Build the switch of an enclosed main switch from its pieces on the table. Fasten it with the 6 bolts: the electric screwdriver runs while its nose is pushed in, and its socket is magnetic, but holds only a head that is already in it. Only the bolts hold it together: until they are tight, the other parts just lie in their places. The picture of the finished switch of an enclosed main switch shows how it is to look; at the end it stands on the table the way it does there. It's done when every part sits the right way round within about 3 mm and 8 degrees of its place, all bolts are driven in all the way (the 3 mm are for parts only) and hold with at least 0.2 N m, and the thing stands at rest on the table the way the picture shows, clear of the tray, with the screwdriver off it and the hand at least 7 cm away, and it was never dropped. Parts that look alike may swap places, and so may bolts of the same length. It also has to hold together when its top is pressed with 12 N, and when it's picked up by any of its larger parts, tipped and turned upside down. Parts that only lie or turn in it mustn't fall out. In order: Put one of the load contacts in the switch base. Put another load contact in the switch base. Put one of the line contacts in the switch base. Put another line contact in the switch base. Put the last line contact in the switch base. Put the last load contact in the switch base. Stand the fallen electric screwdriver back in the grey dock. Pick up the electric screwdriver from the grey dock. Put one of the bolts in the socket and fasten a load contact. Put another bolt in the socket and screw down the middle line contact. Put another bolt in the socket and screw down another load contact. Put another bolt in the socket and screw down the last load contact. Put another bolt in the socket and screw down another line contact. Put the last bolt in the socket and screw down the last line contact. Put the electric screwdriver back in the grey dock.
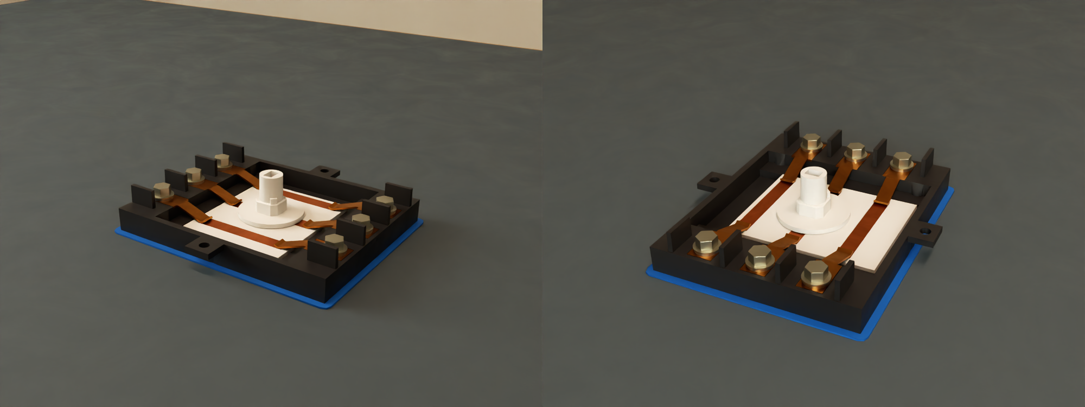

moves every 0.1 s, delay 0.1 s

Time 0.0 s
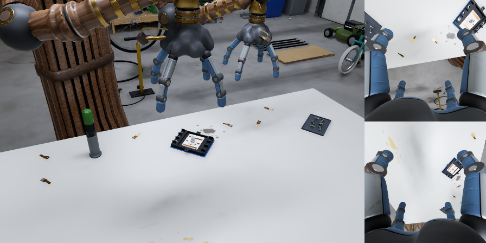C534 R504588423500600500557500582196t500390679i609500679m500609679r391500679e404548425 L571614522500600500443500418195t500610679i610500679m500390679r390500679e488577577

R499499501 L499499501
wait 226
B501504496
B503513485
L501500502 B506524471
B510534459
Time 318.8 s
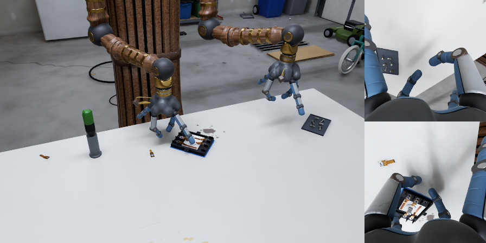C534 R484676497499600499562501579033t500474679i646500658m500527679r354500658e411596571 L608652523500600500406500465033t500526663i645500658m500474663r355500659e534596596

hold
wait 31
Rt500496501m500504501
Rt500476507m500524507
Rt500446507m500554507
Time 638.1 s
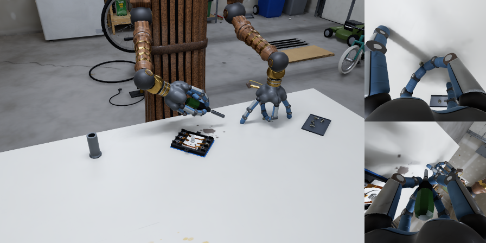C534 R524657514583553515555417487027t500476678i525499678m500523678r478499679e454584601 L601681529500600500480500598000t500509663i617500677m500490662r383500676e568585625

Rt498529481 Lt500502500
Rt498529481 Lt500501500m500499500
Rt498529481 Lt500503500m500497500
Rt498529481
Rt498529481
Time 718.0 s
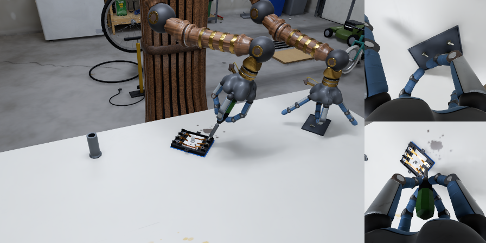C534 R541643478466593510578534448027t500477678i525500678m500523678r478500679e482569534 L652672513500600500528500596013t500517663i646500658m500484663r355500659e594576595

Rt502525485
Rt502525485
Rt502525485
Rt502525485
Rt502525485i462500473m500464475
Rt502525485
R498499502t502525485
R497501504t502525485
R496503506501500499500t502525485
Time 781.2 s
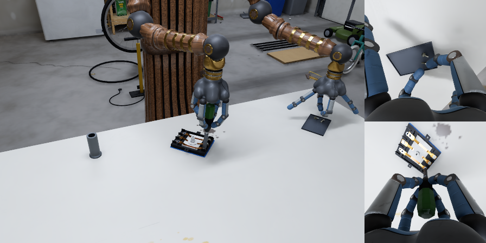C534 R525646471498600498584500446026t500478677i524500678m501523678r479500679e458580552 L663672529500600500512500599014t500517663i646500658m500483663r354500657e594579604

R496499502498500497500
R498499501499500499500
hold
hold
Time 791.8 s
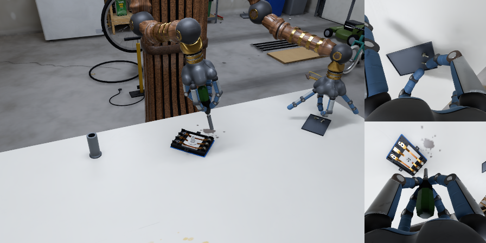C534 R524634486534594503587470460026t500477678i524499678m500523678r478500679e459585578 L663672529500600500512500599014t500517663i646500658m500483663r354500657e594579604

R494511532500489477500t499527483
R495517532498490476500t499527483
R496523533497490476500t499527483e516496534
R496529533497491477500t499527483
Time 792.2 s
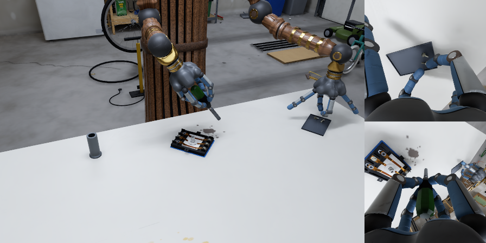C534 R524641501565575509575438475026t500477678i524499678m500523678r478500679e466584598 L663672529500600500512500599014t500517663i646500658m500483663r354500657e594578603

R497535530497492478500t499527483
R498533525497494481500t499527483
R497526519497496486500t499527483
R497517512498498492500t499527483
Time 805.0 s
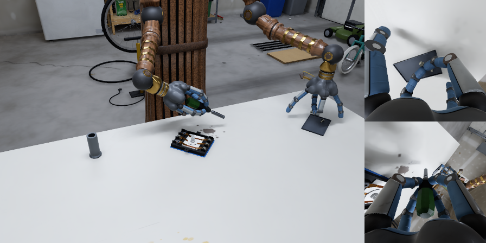C534 R524656513584552513553417485026t500477678i524499678m501523678r479500679e467584602 L651674532500600501516500599000t500508663i615500677m500490663r384500677e584582611

Rt499528481 L448501499500490500500
Rt499528481 L448502500500490500500
Rt499528481 L449502501499490500500
Rt499528481 L449502500499490501500
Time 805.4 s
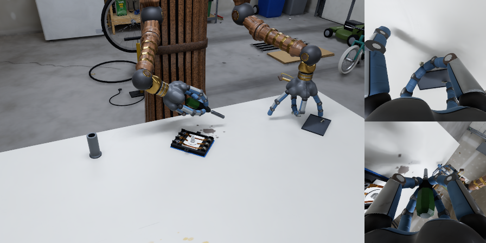C534 R523656513584552513553417485026t500477678i524499678m501523678r479500679e467584602 L628675531501600500500500600000t500508663i615500677m500490663r384500677e573585619

Rt499528481 L450502499500490501500
Rt498528481 L453503499500490501500
Rt498528481 L460504499500492501500
Rt498528481 L472508500500495501500
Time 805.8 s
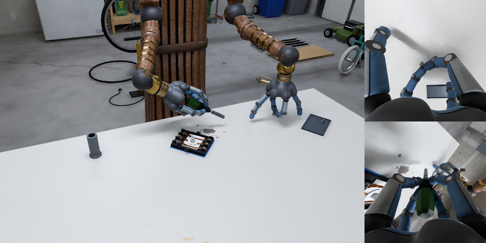C534 R523656513584552513553417485026t500477678i524499678m501523678r479500679e467584601 L607676531500600500484500599000t500508663i615500677m500490663r384500677e567585625

Rt498528481 L484511499500497500500
Rt498528481 L492511500
Rt498528481m499464476 L498508500
Rt498528481 L501505500499500501500
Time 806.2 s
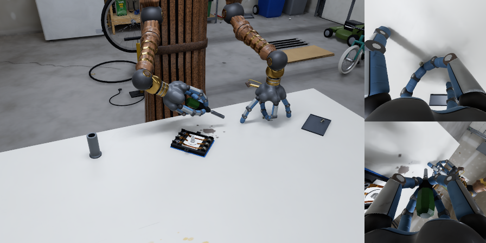C534 R523656513584552513553417485026t500477678i524499678m501523678r479500679e467584601 L601681530500600501480500598000t500508663i616500677m500490663r384500677e567585625

R500499501500499500500t498528481 L501505501t500497497m500505496
Rt498528481 L500505501t500499499m500502499
Rt498528481 Lt500501500m500499500
Rt498528481 Lt500502500m500498500
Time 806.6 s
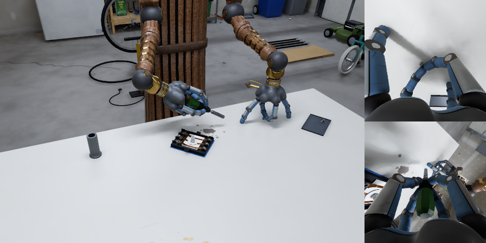C534 R523656513584552514553417486026t500477678i524499678m500523678r478500679e467584601 L601681530500600500480500598000t500509663i616502676m500490663r384501676e567585625

Rt498528481m500464476 Lt500502500m500497500
Rt498528481 Lt500502500m500498500
Rt498528481 Lt500503500m500497500
Rt498528481
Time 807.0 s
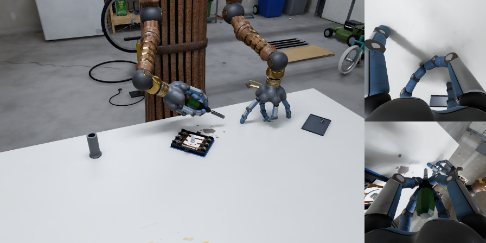C534 R523656513584552514554417486026t500477678i524499678m500523678r479500679e467584601 L601681530500600500480500598003t500511663i616502676m500488663r384501676e567585625

Rt498528481 Lr501498501
Rt498528481 Li499498501
Rt498528481 Lt500503500i504497498m500498500r496498498
Rt498528481 Li513497494m500498500r487498493
Rt498528481 Li525497485r483497491
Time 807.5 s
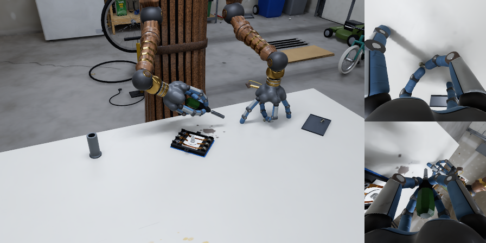C534 R523656513584552514553417486026t500477678i524499678m500523678r479500679e467584601 L601681530500600500480500598009t500514663i617501676m500486663r383501676e567585625

Rt498528481 Li522497487r471498481
Rt498528481 Lt500502500i517499487m500498500r478499484
Rt498528481 L501497501i512501490m500498500r483501485
Rt498528481 L500494501t500503500i507501494m500496500r495501495
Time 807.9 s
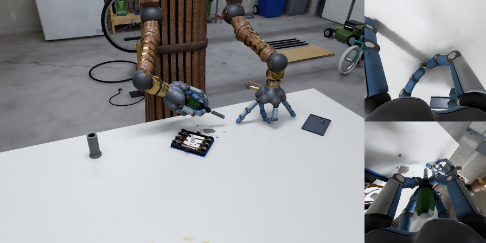C534 R524656513584552514554417486026t500477678i524499678m500523678r479500679e467584601 L601683530500600500480500598013t500517663i640499662m500484663r355499659e567585625

Rt498528481r537499474 L500490501500499500500m500497500r500501500
Rt498528481 L501487502500496500500t500503500i500501500m500497500r498501499
Rt498528481 L503487502500489500500t500504500m500496500
R502499501t498528481 L506490502500480500500r499500499
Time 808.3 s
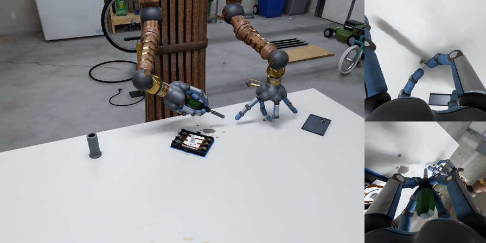C534 R523656513584552514554417486026t500477677i524499678m501523678r479500679e467584601 L601678530500600500475500597020t500520663i646500657m500480663r355500658e566585626

R510499503t498528481 L509493504500471500500t500507500m500493500
R519500505t498528481i465501477 L511496506500464500500t500503500m500497500
R527501507t498528481r537498474 L512497506500461500500t500507500m500492500
R532501507t498528481e506498503 L512496505500460500500t500502500m500497500
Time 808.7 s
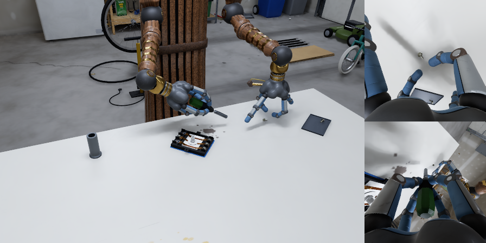C534 R530657515584552514554417486026t500477677i524499678m501523678r479500679e467583602 L606675532500600500433500574031t500526663i646500657m500475662r354500657e566585626

R535501508t498528481 L513496505500460500500t500507500m500492500
R536501508t498528481 L513496505500461500500t500502500m500497500
R536501509t498528481 L512496505500462500500t500506502m500492504
R535501508t498528481 L511497505500464500500t500502502m500497501
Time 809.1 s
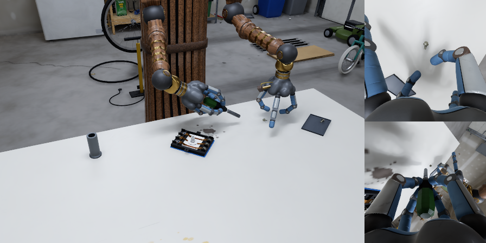C534 R546658518584552515554417486026t500477677i524499678m500523678r479500679e469583603 L612674533500600500402500521043t500531663i646500657m500469662r354500658e567585626

R536501508t498528481 L508498504500471500500t500506505m500493507
R534501507t498528481 L505498502500480500500t500510512m500492511
R528501507t498528481e503500497 L503498501500490500500m500492511
R520502506t498528481 L501499501500497499500t500506508m500494508
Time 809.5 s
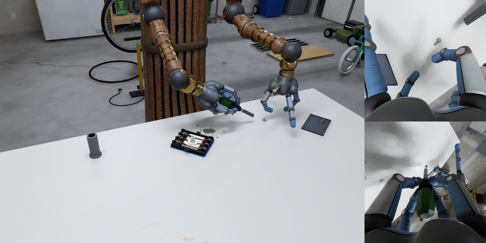C534 R562659521584552515554417486026t500477677i524500678m500523678r479500679e469583601 L615673535500600500402500481061t500540672i646500657m500460672r354500658e567585626

R510501504t498528481
R503499501t498528481
Rt498528481
Rt498528481 Lt500501500
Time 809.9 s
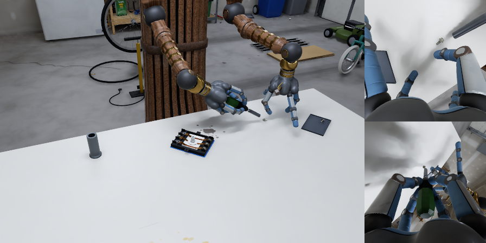C534 R567660522584552514554417486026t500477677i524500678m500523678r479500679e469583601 L616673535501600500402501480068t500543677i646500657m500455677r354500658e567585626

Rt498528481
Rt498528481
Rt498528481
Rt498528481i465500477r537499474
Rt498528481
Rt498528481
Rt498528481
Rt498528481
Rt498528481
Rt498528481
Rt498528481
Rt498528481
Rt498528481
Rt498528482
Rt498528482
Rt498528481
Rt498528481
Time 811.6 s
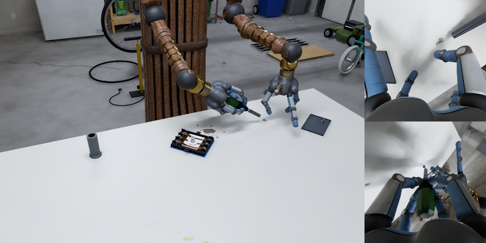C534 R566660522584552514554417486026t500477677i524499678m501523678r479500679e469583601 L616673535501600500402501480069t500544677i646500657m500455678r354500658e567585626

Rt498528481
Rt498528481
Rt498528481
Rt498528481
Rt498528481
Rt498528481
Rt498528481
Rt498528481
Rt498528481
Rt498528481
Rt498528481
Rt498528481
Rt498528481
Rt498528481i465500478
Rt498528481
Rt498528481
Rt498528481
Rt498528481
Rt498528481
Rt498528481
Rt498528481
Rt498528481
Rt498528481r537498474
Rt498528481
Rt498528481
Rt498528481
Rt498528481
Rt498528481
Rt498528481
Rt498528481
Rt498528481
R500499500t498528481 L498501499500499500500
R501500500t498528481 L496503498500498500500
R503502499499499501500t498528481 L495505497500497500500
R504502498499498501500t498528481 L494507496500496500500
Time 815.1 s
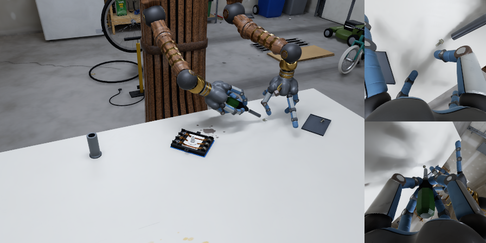C534 R567660522584552514554417486026t500477677i524499678m501523678r479500679e469583599 L615674534501600500402501478069t500544677i646500657m500455678r354500658e568585625

R504502498500498501500t498528481 L494507496500496500500
R505503498500498501500t498528481 L496506497
R505503499499498501500t498528481 L497504499500499500500
R505503500499498501500t498528481 L498503500
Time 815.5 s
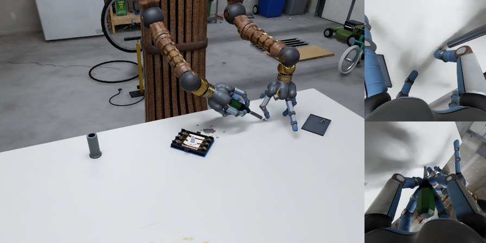C534 R570663521583554517556418489026t500477677i524499678m501523678r479500679e466584594 L613678532500600501404501474069t500544677i646500657m500455678r354500658e568585624

R505502500500498501500t498528481 L499502501
R504502500500498501500t498528481 L499501501
R503500500t498528481 Lt500501501
R503499501t498528481 Lt500502501
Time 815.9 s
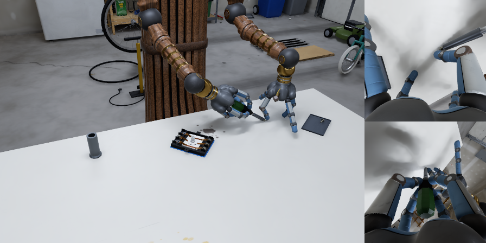C534 R572664520581555519557419491026t500477677i524499678m501523678r479500679e464585589 L613679532500600500404500473068t500543677i646500657m500455678r354500658e569585624

R503499501503502501500t498528481 L500501501
R501500501508506502500t498528481 Lt500503501
R500500501514510503500t498528481
R500500501519513504500t498528481
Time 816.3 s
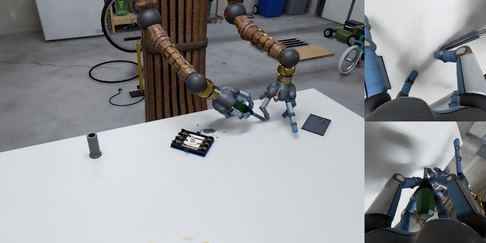C534 R573664521581555519558421480026t500477677i524499678m500523678r479500679e464585588 L613679532500600500404500473068t500543677i646500657m500455678r354500658e569585623

R500500501522515505500t498528482 Lt500504502
R500501501523515505500t498528482
R500501501522515505500t498528482
R500500501522515505500t498528482 Lt500505502
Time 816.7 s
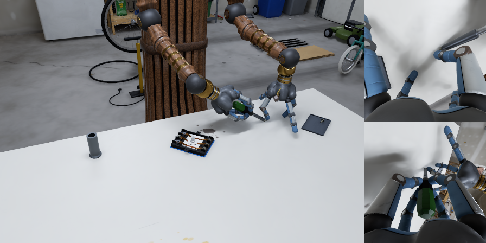C534 R573665520581555520555439443026t500477677i524500678m500523678r478500679e464585588 L613678532500600500404500473068t500543677i646500657m500455678r354500658e569585623

R500499502522515505500t498528482
R500499501522515505500t498528482 L498501501
R500500501518512504500t498528482e502500498
R500501501512508501500t498528482 Lt500505502
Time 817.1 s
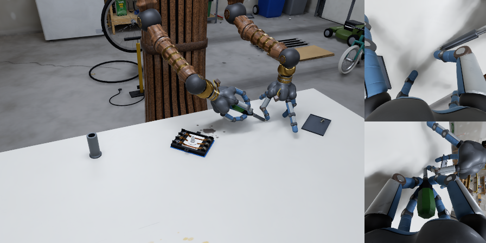C534 R573665520581555520543466416026t500478677i524500678m500523678r478500679e465585588 L613678532500600500404500473069t500544677i646500657m500455678r354500658e569585623

R499502501500500497500t498528482
R498503501488492492500t498528481 Lt500506502
R498504501480487489500t498528481 Lt500506501
R498504501477486489500t498528481
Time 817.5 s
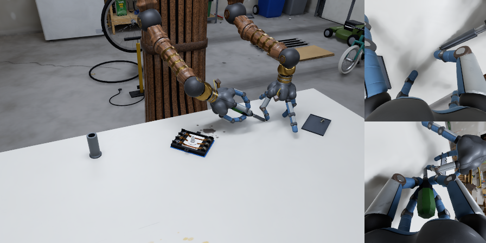C534 R572666520584551520544458421026t500478677i524500678m500523678r478500679e464585585 L613678532500600500404500473069t500544678i646500657m500455678r354500658e569585623

R499504501477487489500t498528481r537499474
R499504500476487489500t498528482
R499505501479489490500t498528482 Lt500505502
R499505502485492491500t498528482
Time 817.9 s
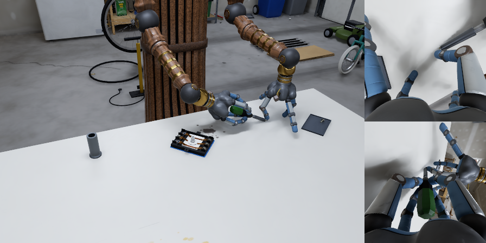C534 R572668520588544520548427451026t500478677i524500678m500523678r478500679e461585581 L613678532500600500404500473070t500545677i646500657m500455678r354500658e569585623

R499504501496498494500t498528482
R500504501508503497500t498528482
R500504501515505499500t498528481r538499473
R499504501516506500500t498528481
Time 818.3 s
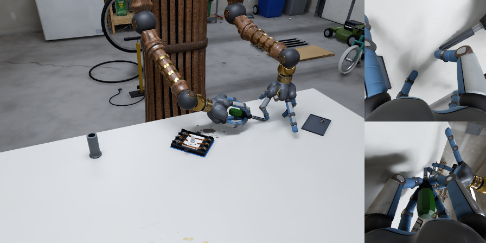C534 R571671520590537522543424451026t500478677i524500678m500523678r478500679e459584574 L613678532500600500404500473070t500545677i646500657m500455678r354500658e569585623

R499503502513505500500t498528482 L499500501
R500501502508503500500t498528482 L499499502
R500499501504502501500t498528482 L499497503t500504502
Rt498528482 L500495504
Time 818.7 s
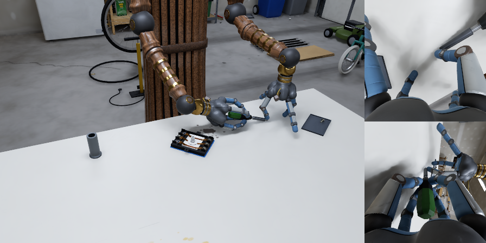C534 R571672520592534522539434436026t500478677i524500678m500523678r478500679e458584572 L613678532500600500404500473071t500546678i646500657m500455678r354500658e568585624

R500495502499500501500t498528482 L503492505t500502501
R498493501499500502500t498528482 L505490507t500499500
R497490500499500503500t498528481 L505490506t500496498
R496488499498500505500t498528481 L503494505
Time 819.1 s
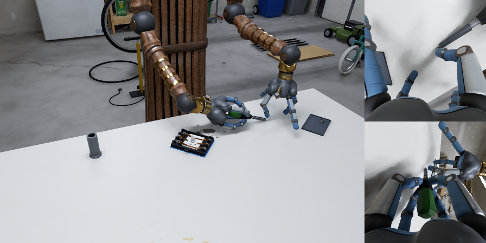C534 R571670520591536521541435436026t500478677i524500678m500523678r478500679e460585577 L615674534500600500404500473073t500548679i646500658m500455678r354500658e567585626

R495485499498500507500t498528481m501463475 L502497503
R494481499498500508500t498528481e516500528
R494481499497500507500t498528481
R495484500498500506500t498528482 L499499501
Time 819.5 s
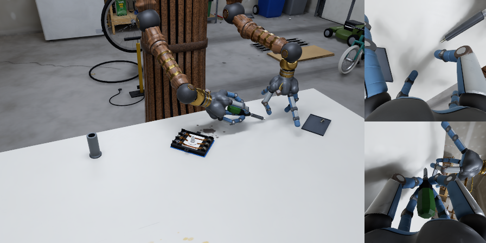C534 R568664519586546520548438438026t500478677i524500678m501523678r479500679e466585590 L616673535500600500404500473070t500545677i646500657m500455678r354500658e567585626

R496490501499500504500t498528482
R497495500t498528482
Rt498528482
R498499500500499500500t498528482
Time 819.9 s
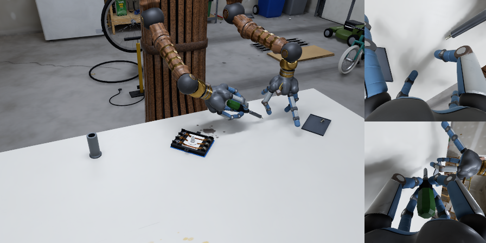C534 R567661519584551519551439439026t500477677i524499678m501523678r479500679e468584593 L615673535500600501404500473070t500545677i646500658m500455678r354500658e567585626

Rt498528482
Rt498527482
Rt498527482
Rt498528482
Rt498528482
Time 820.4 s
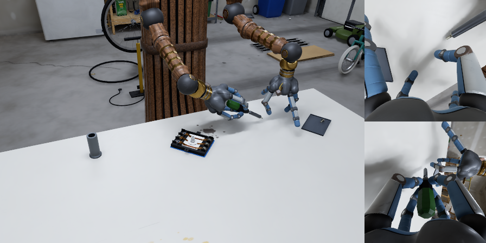C534 R567661519584551520551439440026t500477677i524499678m501523678r479500679e467584592 L615673535500600501404501473070t500545677i646500658m500455678r354500658e567585626

Rt498527482
Rt498527482
Rt498527482
Rt498527482
Rt498527482
Rt498527482
Rt498527482
Rt498527482
Rt498527482
Rt498527482
Rt498527482
Rt498527482
Rt498527482
Rt498527482
Rt498527482
Rt498527482
Rt498527482
Rt498527482
Rt498527482m500463475
Rt498527482
Rt498527482
Rt498527482
Rt498527482
Rt498527482
Rt498527482
Rt498527482
Rt498527482
Rt498527482
Rt498527482
Rt498527482
Rt498527482
Rt498527482
Rt498527482
Rt498527482
Rt498527482
Rt498527482
Rt498527482
Rt498527482i465501477
Rt498527482
Rt498527482
Rt498527482i465500477
Rt498527482
Rt498527482
Rt498527482
R499496499t498527482 L500499500500502500500t500499499m500501499
